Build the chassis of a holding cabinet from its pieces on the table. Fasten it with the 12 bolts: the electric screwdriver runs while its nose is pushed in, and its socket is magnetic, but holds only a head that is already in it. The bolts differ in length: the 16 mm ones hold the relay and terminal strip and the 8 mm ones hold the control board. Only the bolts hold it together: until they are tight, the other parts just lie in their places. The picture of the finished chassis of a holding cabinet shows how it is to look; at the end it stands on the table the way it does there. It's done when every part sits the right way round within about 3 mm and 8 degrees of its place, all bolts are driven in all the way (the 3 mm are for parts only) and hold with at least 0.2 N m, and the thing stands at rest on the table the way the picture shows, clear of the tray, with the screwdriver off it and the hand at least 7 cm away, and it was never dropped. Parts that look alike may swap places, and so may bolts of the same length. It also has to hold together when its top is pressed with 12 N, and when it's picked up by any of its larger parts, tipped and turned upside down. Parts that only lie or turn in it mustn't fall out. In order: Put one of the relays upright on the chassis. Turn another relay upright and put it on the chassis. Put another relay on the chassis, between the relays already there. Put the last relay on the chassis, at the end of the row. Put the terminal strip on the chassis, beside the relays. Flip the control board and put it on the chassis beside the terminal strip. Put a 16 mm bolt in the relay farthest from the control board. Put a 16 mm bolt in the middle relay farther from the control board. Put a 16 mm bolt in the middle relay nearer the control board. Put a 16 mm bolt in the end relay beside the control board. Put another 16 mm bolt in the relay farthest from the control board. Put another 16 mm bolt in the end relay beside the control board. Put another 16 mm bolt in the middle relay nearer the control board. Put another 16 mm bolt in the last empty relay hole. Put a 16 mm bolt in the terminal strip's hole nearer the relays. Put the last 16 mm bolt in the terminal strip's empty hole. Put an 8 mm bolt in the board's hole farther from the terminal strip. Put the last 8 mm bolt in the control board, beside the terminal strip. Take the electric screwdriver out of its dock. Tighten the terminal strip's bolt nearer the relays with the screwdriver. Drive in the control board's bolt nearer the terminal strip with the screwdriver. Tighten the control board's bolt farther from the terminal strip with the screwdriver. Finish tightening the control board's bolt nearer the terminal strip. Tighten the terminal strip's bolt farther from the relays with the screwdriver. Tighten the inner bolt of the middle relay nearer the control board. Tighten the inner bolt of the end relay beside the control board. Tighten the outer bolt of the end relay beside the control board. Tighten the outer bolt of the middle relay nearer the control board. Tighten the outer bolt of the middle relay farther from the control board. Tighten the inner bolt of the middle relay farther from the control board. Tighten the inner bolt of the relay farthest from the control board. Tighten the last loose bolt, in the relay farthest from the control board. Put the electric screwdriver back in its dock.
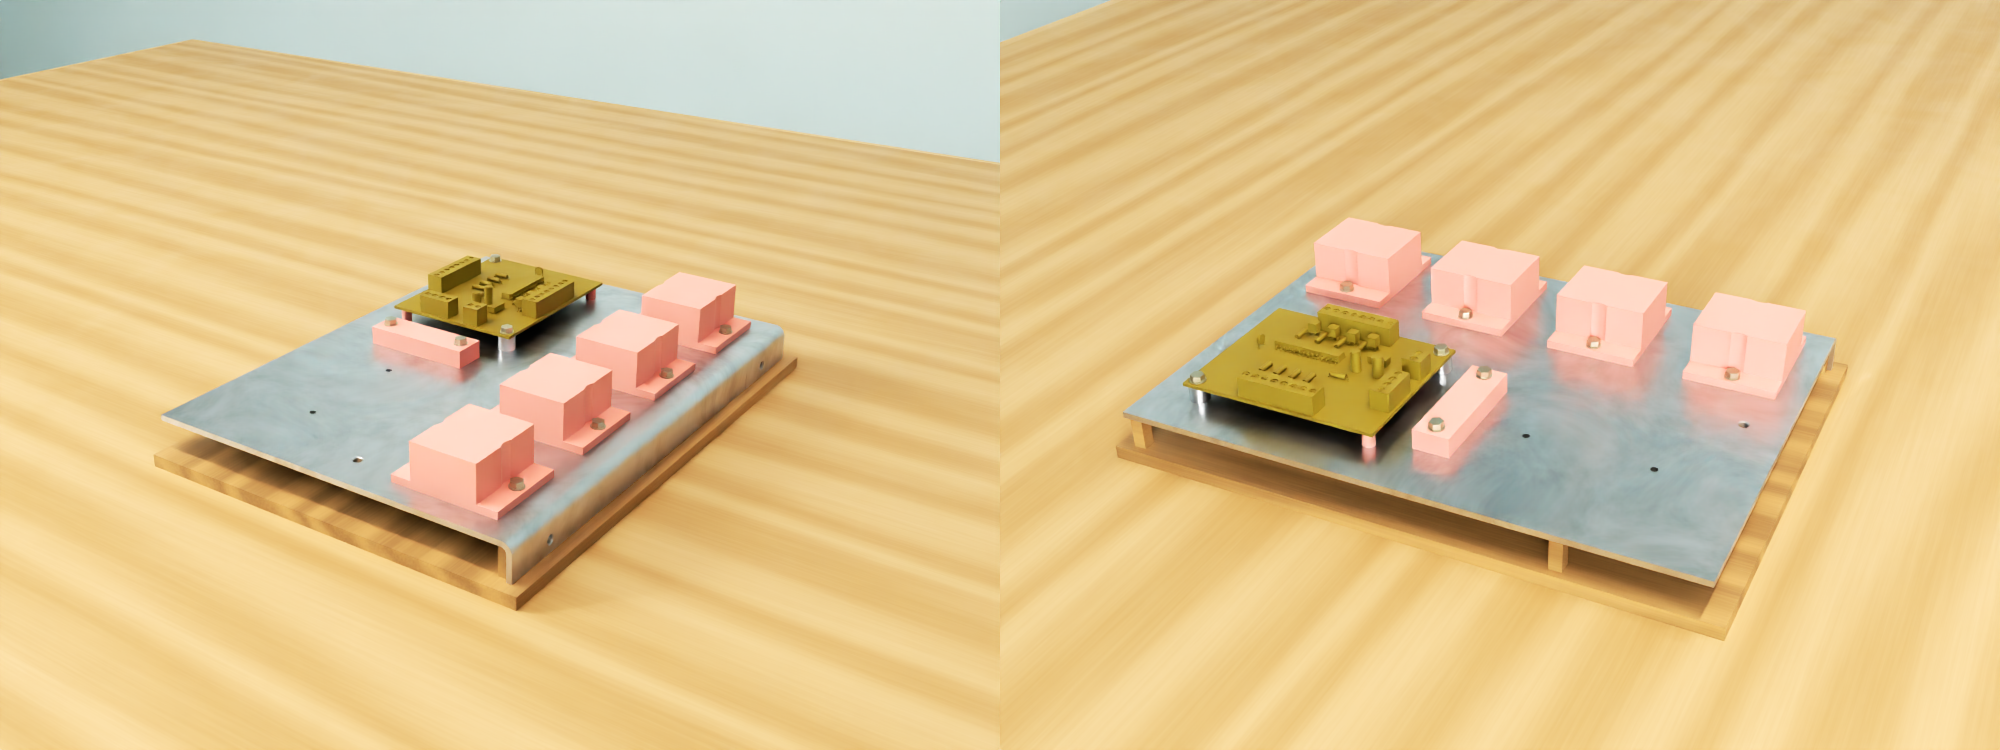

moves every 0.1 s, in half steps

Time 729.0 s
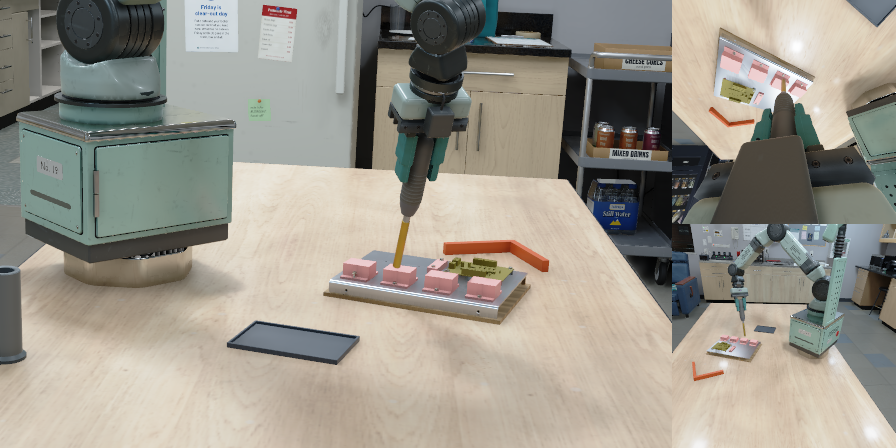C514 R533573627490593536405502469031e481466629

R500492504498500499500
R500486509496500498500
R500482522490500497500
R500480540482500496500
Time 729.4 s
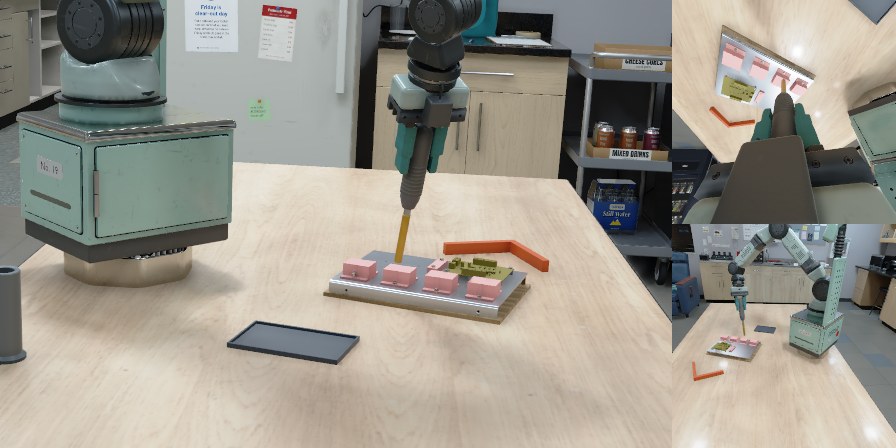C514 R533571630492595531405502469031e480463633

R502482559474500494500
R500488572469500491500
R501494565470500492500
R502496555477500493500
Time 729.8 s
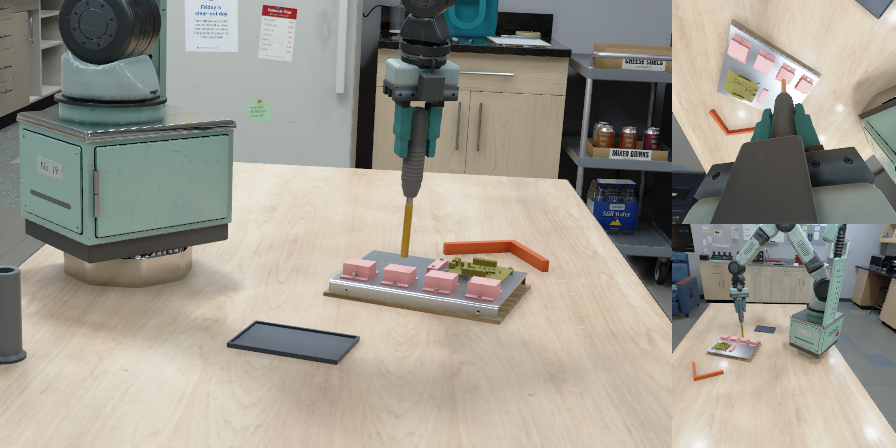C514 R533569644498600509405501469031e476455649

R502496541482500496500
R497498528488500496500
R497498514495500497500
hold
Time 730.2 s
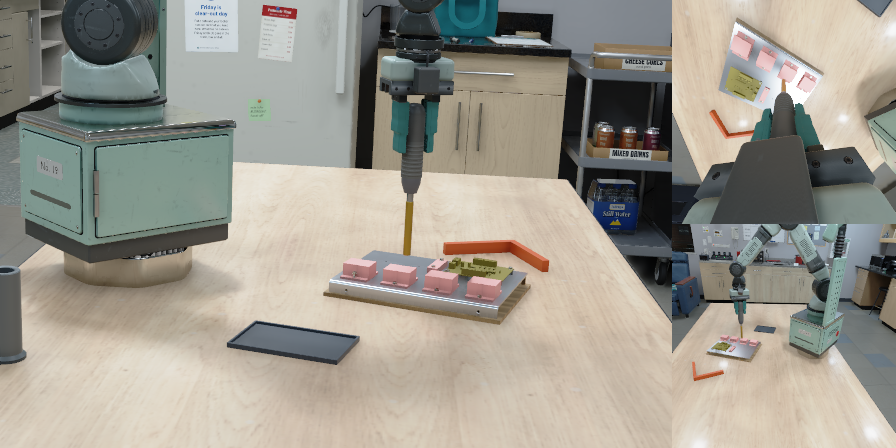C514 R533569649500600501405501469031e475453657

hold
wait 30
R500500500
R500510509497500501500
R499518515
